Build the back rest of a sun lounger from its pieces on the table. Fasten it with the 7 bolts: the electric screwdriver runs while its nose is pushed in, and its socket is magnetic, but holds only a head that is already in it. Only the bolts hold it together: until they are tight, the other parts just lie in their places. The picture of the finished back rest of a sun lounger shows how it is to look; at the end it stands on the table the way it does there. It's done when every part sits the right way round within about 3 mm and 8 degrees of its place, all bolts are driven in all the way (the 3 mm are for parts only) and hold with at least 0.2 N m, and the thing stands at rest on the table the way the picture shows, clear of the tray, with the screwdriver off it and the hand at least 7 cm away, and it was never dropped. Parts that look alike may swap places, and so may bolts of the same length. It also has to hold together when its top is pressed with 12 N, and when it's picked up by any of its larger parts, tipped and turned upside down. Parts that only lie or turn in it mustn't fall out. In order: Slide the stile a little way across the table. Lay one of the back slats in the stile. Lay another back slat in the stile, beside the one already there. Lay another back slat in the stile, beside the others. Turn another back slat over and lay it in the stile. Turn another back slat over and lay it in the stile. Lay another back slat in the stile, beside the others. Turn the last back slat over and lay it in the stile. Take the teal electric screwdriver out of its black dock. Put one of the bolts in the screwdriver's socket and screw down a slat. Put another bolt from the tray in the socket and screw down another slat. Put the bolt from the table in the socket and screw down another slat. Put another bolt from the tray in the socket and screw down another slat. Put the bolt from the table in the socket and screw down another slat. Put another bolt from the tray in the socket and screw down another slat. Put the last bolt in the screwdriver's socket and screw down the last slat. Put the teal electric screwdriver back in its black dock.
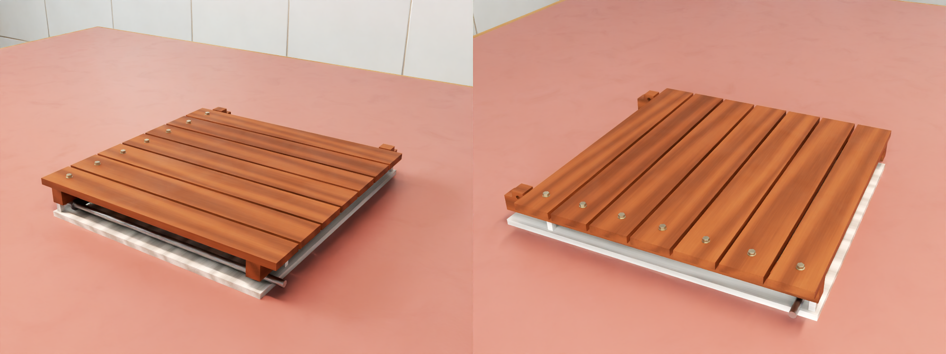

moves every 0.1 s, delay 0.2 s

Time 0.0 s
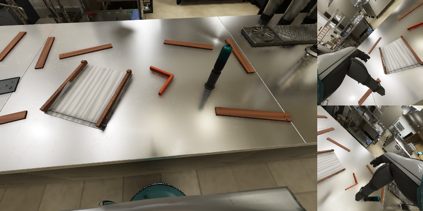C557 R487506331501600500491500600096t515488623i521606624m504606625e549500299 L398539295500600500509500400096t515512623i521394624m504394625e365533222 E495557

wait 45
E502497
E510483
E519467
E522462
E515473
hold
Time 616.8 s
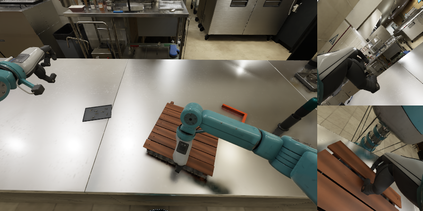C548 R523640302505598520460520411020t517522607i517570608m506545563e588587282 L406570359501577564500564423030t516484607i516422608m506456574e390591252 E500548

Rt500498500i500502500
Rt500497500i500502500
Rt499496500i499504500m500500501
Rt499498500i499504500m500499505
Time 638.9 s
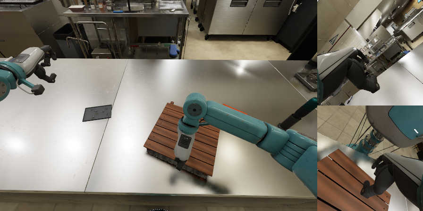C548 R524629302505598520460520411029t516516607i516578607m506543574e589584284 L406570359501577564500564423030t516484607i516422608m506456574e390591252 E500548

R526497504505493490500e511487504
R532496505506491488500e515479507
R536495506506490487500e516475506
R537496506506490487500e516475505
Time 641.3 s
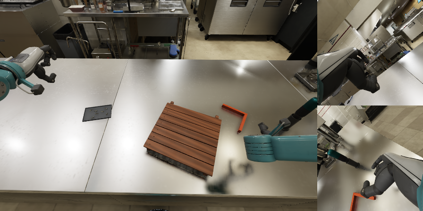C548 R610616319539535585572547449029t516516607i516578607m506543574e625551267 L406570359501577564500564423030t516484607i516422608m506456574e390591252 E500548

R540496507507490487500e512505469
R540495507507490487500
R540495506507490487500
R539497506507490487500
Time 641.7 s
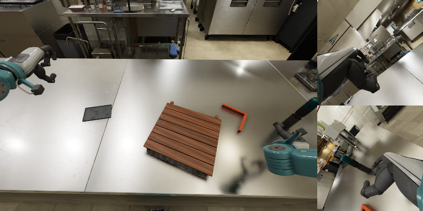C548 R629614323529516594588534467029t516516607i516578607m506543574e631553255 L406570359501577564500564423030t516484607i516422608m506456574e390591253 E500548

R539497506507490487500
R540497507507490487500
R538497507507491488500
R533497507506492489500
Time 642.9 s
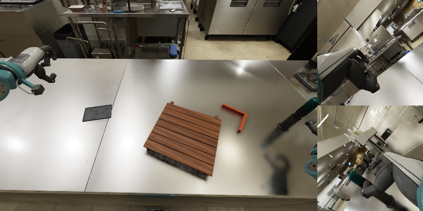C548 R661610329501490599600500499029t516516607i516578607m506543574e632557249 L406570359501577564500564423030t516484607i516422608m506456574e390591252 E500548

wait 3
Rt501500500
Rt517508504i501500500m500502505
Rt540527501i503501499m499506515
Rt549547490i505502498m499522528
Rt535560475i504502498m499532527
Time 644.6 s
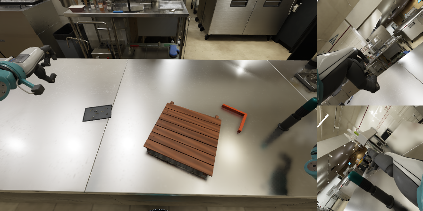C548 R661610329501490599600500499000t565596579i523580605m505584611e632557249 L406570359501577564500564423030t516484607i516422608m506456574e390591252 E500548

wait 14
R500500501
R500500504
R500499510
R500498516
R500498521
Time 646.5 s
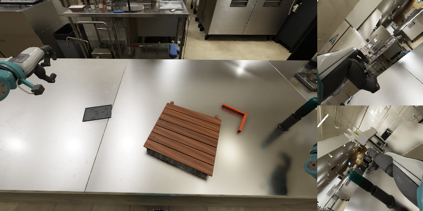C548 R661610330501490599600500499000t565596580i523580605m505584611e632557250 L406570359501577564500564423030t516484607i516422608m506456574e390591253 E500548

R500497525
R500496527
R500497525
R499499523
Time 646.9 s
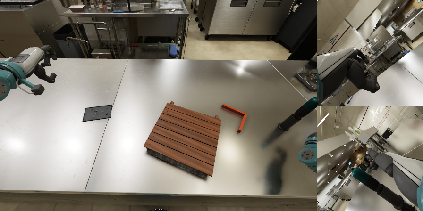C548 R661609340501490599600500499000t565596580i523580605m505584611e630558254 L406570359501577564500564423030t516484607i516422608m506456574e390591252 E500548

R496499521
R494499518500501499500
R492498514
R491498510500500500500
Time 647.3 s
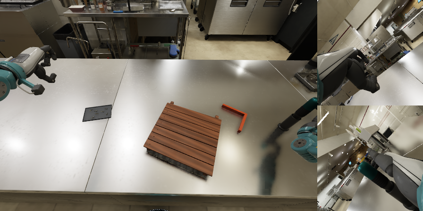C548 R660608350501490599600500499000t565596580i523580605m505584611e627561260 L406570359501577564500564423030t516484607i516422608m506456574e390591252 E500548

R491499505
R491499503
R493499502
R495499501
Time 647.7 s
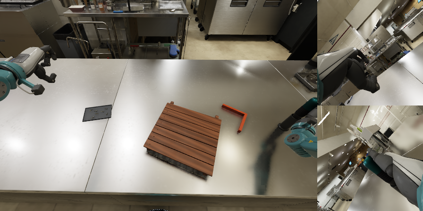C548 R657607353501489599600499498000t565596580i523580605m505584611e625561263 L406570359501577564500564423030t516484607i516422608m506456574e390591252 E500548

hold
hold
hold
hold
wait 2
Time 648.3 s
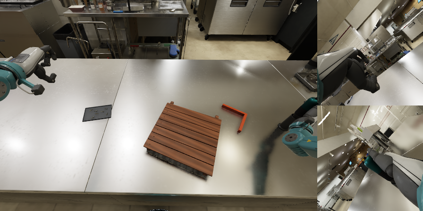C548 R655607354501489599600499499000t565596580i523581605m505584611e625561263 L406570359501577564500564423030t516484607i516422608m506456574e390591252 E500548

Rm500487493
Rm500485492
Rm500486492
Ri500494495m500497498
Ri500492495m500496497
R499501499i500492495m500494496
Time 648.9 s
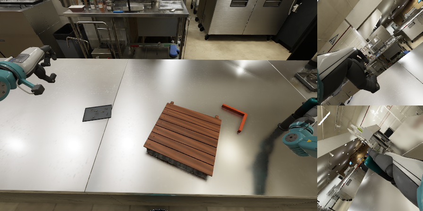C548 R655607354501489599600499499000t565596579i523580605m505572605e625561263 L406570359501577564500564423030t516484607i516422608m506456574e390591252 E500548

Ri499492496m500493495
Ri499491495m500492494
R498501498i499491495m500492493
Ri500491494m500493493
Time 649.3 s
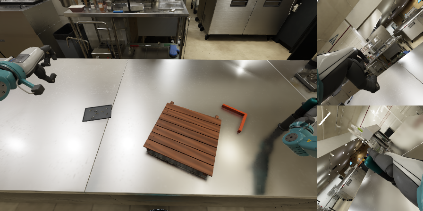C548 R655607354501489599600499499000t565596579i523574601m505568603e625561263 L406570359501577564500564423030t516484607i516422608m506456574e390591252 E500548

Ri500493495m500494494
R499502498500501500500i500493495m500494494
R500501499
R501501499501501500500i500494495m500495494
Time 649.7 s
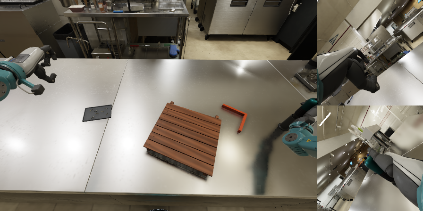C548 R655607354501488599600499499000t565597578i522568600m505562600e625561263 L406570359501577564500564423030t516484607i516422608m506456574e390591252 E500548

R503501499502500501500i500494495m501495494
R503500500502500501500i500494495m501495494
R503499500502501500500i500494495m500495494
R504499500503501500500i500494495m499495494
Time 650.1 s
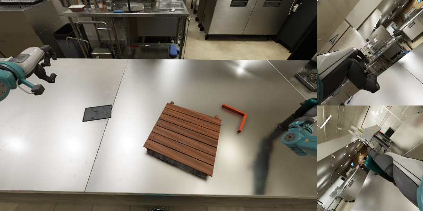C548 R656606354501485599600499499000t566596578i522565599m505558598e624563264 L406570359501577564500564423030t516484607i516422608m506456574e390591252 E500548

R505498500504501500500i499494495m499496494
R505498501504501500500i499495495m500496494
R505497501503501500500i500495495m500496494
R504496501503501499500i500495495m500496494
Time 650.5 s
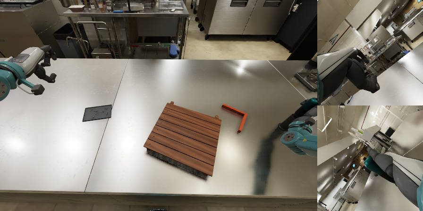C548 R658606355501479598600500499000t568596578i522559598m505552594e622565266 L406570359501577564500564423030t516484607i516422608m506456574e390591252 E500548

R503495500504500499500i500495495m500496494
R502494500503500500500i500495495m500497494
R502493499503500500500i500495495m500497493
R502491500503500500500i500495494m500497493
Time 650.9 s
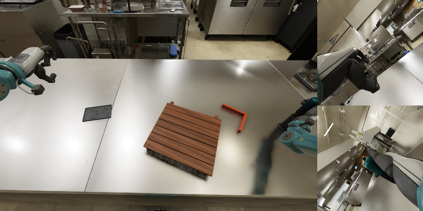C548 R659604356501473596600500499000t568596578i522555595m505547589e620568267 L406570359501577564500564423030t516484607i516422608m506456574e390591252 E500548

R501489500502500499500i500496494m500497493
R502484500502501499500i500496494m500498493
R501477500i500496494m500498493
R500470501i500496494m500498493
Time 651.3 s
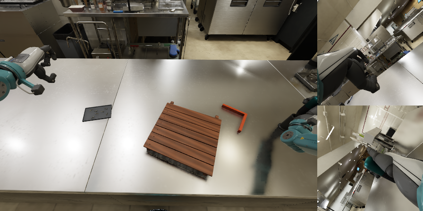C548 R659601356501469595600500499000t568595577i522550593m505542585e620567267 L406570359501577564500564423030t516484607i516422608m506456574e390591252 E500548

R500466500i500496494m500498493
R499467500i500496494m500498493
R499468500i500496493m500498493e511479488
R500468500i500496493m500498492
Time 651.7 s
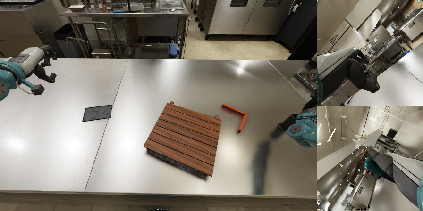C548 R660591356502467594600500498000t568595578i521547592m505540583e625559263 L406570359501577564500564423030t516484607i516422608m506456574e390591252 E500548

R500470499i500496493
R500478499i500497492m501499492
R500487500i500497492m501499492
R500494501500499500500i500497492m500499492
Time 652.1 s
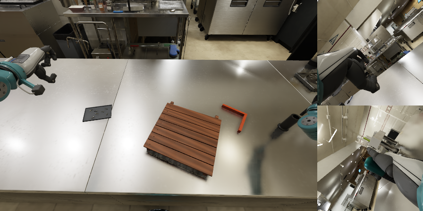C548 R660577356502467594600500498000t567595578i521543591m505536580e630552258 L406571359501577564500564423030t516484607i516422608m506456574e390591252 E500548

Ri500497492m500499492
Ri500497492m500500491
Ri500497491m500500491
hold
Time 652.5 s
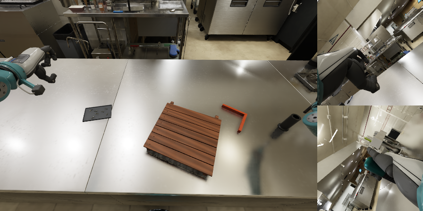C548 R660574356501467594600500498000t567595578i521541589m505534578e631551256 L406571359501577564500564423030t516484607i516422608m506456574e390591252 E500548

Ri501497491m501500491
hold
Ri501498491m501500491
Ri500498490m500501491
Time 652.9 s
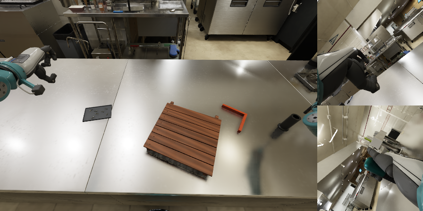C548 R660574356501467594600500498000t567596578i521539588m505532576e631551256 L406571359501577564500564423030t516484607i516422608m506456574e390591252 E500548

Rm500501491
Ri500498490m500501490
hold
Ri501498490
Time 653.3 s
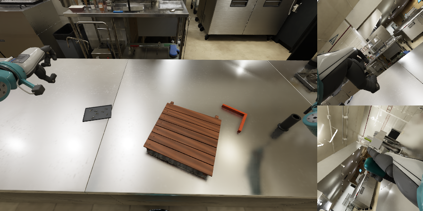C548 R660574356501467594600500498000t567596578i521537587m505530575e631551256 L406571359501577564500564423030t516484607i516422608m506456574e390591252 E500548

Ri501498490m501501490
hold
Ri501499489
Ri501499489m500502490
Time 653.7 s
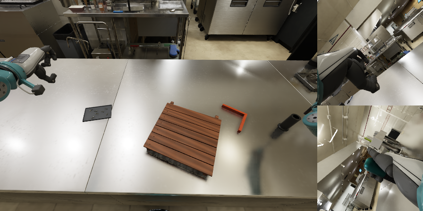C548 R660574356501467594600500498000t567596578i520535586m505529573e631551256 L406571359501577564500564423030t516484607i516422608m506456574e390591252 E500548

hold
Ri501499489
Ri501499489m501502490
hold
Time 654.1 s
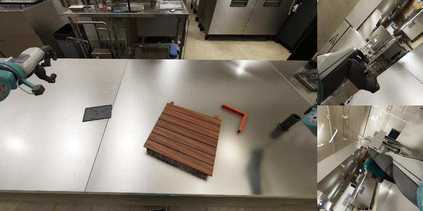C548 R660574356501467594600500498000t567596578i520534586m505528572e631551256 L406571359501577564500564423030t516484607i516422608m506456574e390591252 E500548

Ri501499489
Rm500502490
Ri501499489
Rm500503490
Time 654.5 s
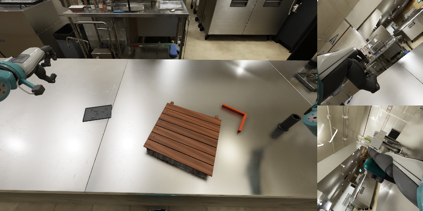C548 R660574356501467594600500498000t567596578i520533585m505527571e631551256 L406571359501577564500564423030t516484607i516422608m506456574e390591252 E500548

Ri501499488
Rm501503490
hold
hold
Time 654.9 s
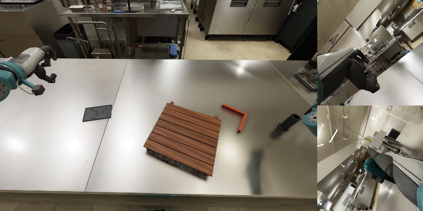C548 R660574356501467594600500498000t566596578i520532584m504526570e631551256 L406571359501577564500564423030t516484607i516422608m506456574e390591252 E500548

Ri501500488
hold
hold
hold
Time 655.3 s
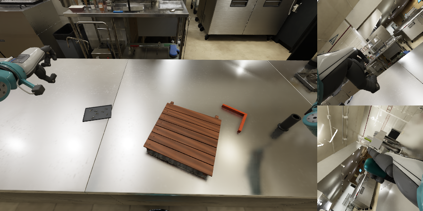C548 R660574356501467594600500498000t566596578i520531584m505525569e631551256 L406571359501577564500564423030t516484607i516422608m506456574e390591252 E500548

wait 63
R498499500 L500502500t500495500i500505500
R493499499499498500500 L501507501498500500500t501490500i501510500
R486498498499496500500 L502515503496501499500t501489500i501512500
R477496496500494500500 L504523505493502499500t502491499i502512500
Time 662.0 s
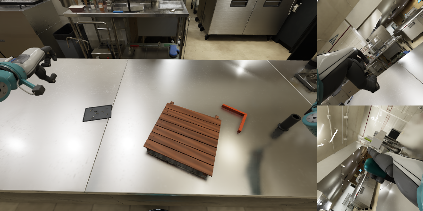C548 R659574356501467594600500499000t566596578i520531584m505525569e631551256 L406571359501577564500564423026t516482607i516425608m506456574e390591252 E500548

R467495495500491500500 L505532506491503499500t501494499i501511500
R458494494500488500500 L506540508488504499500i501505500
R453494493500487500500 L507546509486505498500t500495500i500504500
R452494493501486500500 L507548510486505498500i500501499
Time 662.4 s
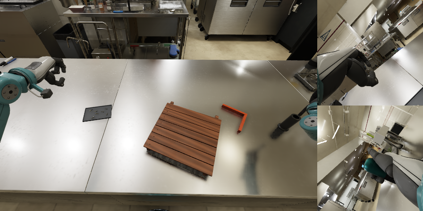C548 R648572354491467594600500509000t566596578i520531584m505525569e632550253 L408583361504584554498555416008t517471606i518439608m506457574e390591253 E500548

R452495494501486501500 L507547510486505498500t500502499i501505498m500500499
R454495495500487500500 L508546510487505498500t500499498i501507497m500500497
R454495494500487500500 L508546509487504498500t501495497i502509496m500500497
R453494493501486500500e500497500 L509548509486504498500t501493497m500500497
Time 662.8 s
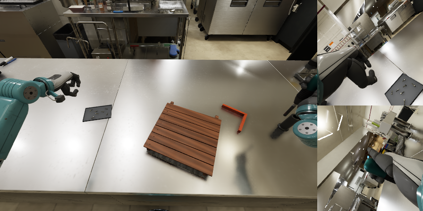C548 R627570351474465590596501528000t566596578i520531584m505525569e633549249 L411603365510593535492536407004t517468606i519443607m506457573e392591257 E500548

R452494492501486500500 L509548509486505498500t501494498m500500497
R452494493501486500500 L509548509486505498500t500501503i499492504m500500504
R451495494500486500500 L507545508487504498500
R450494494500486500500 L506539507489503499500i498494503m500500504
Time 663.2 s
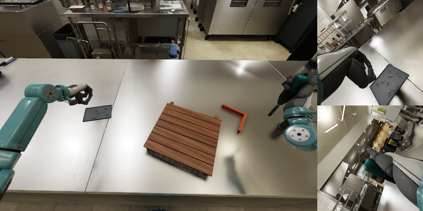C548 R606568348458464583589501545000t566596578i520531584m505525569e633548249 L415624368515598515487517402000t518462603i520450604m506457570e398591265 E500548

R451495493501486500500 L505530505492503500500
R454496493501487500500e497501512 L504520504495502500500
R455496493500487500500 L502512503497501500500
R453494494500486500500
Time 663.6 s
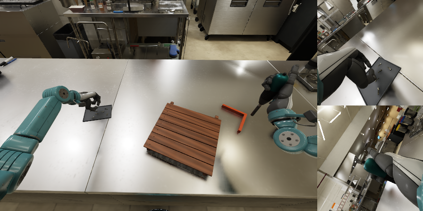C548 R585566345443462573578501562000t566596578i520531584m505525569e633549251 L418639370517599500482503402000t518464606i518442608m506457574e405589275 E500548

R451493494501486500500
R450494493501487500500
R453495494500488500500e490502521
R461495495500489500500
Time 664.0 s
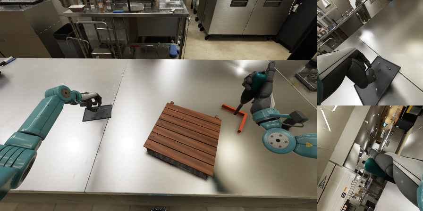C548 R564563341430461560565500576000t566596578i520531584m505525569e630550258 L418641370517599498481501402000t518464606i518442608m506457574e407588277 E500548

R470495496500491500500
R479497497500494499500
R487498499500496499500
hold
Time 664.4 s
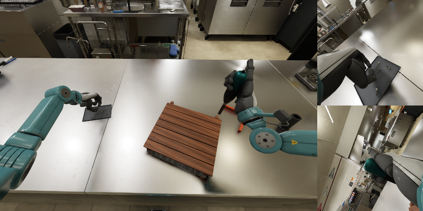C548 R549561339423460549554500584000t566596578i520531584m505525569e626551265 L418641370517599498481501402000t518464606i518442608m506457574e407588277 E500548

hold
hold
hold
hold
hold
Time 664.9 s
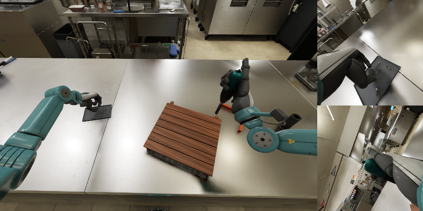C548 R547561338421460547551500586000t566596578i520531583m505525569e626551267 L418641370517599498481501402000t518464606i518442608m506457574e407588277 E500548

R500500500500500499500
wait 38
L500501500
L502503499
L503506499499501499500
L504510499
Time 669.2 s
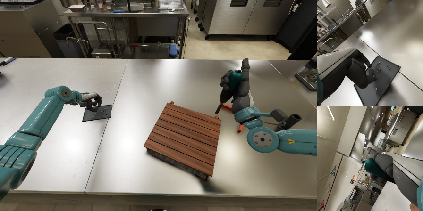C548 R547561338421460547551500586000t566596578i520531583m505525569e626551267 L418641370517599498481501402000t518464606i518442608m506457574e407588277 E500548

L505513500499501500500
L504513499
L502509499500501500500
L500506499
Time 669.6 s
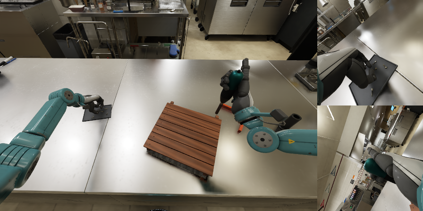C548 R547561338421460547551500586000t566596578i520531583m505525569e626551267 L420646370517598496480499402000t518464606i518442608m506457574e409588278 E500548

L500504500
hold
hold
hold
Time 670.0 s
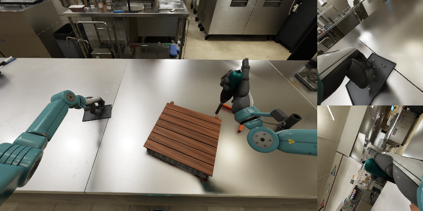C548 R547561338421460547551500586000t566596578i520531583m505525569e626551267 L420648370517598496479499402000t518464606i518442608m506457574e410589278 E500548

L500500500
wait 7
L500501500
L500502499
hold
L500501500
L500501500
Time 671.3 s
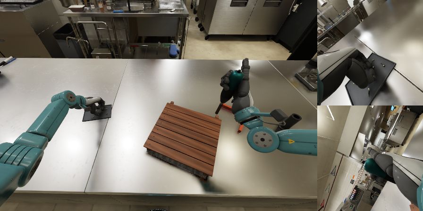C548 R547561338421460547551500586000t566596578i520531583m505525569e626551267 L420648370517598496479500402000t518464606i518442608m506457574e410589278 E500548

L501502500
hold
hold
L500502499
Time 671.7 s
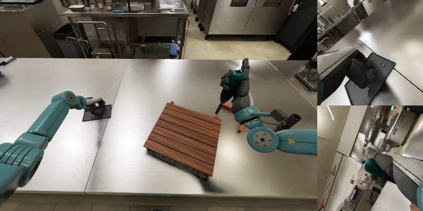C548 R547561338421460547551500586000t566596578i520531583m505525569e626551267 L421649370517598496479500402000t518464606i518442608m506457574e410589278 E500548

hold
Lt499500500
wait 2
L500502499t500499500i500501500
Lt501496498i501504498m500500498
Lt501493497i501506497m500500497
L500502500t501493497i501506497m500500497
Li501504498m500500497
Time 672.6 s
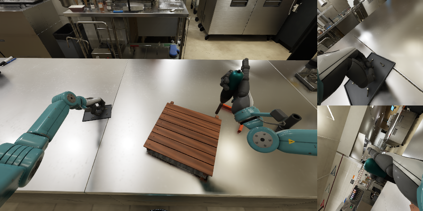C548 R547561338421460547551500586000t566596578i520531583m505525569e626551267 L421649369517598496479500402000t518462605i519445606m506457573e410589278 E500548

L500501500i501504498m500500497
Li501505498m500500497
Lt500496498m500500497
L500502499t500495498m500500497
